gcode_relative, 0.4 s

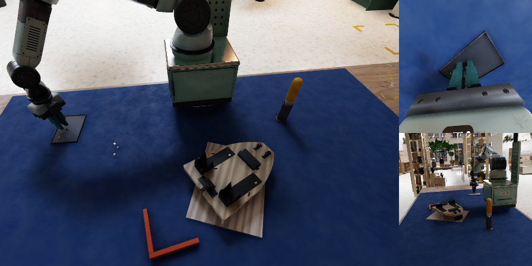R 101 -555 30, 3 5 -100, -84 55 0, 11. Camera 740 -129 633, -65 12 -75, 16 99 2

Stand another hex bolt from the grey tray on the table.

G91 G1 X0.1 Y-0.4 Z-11.2
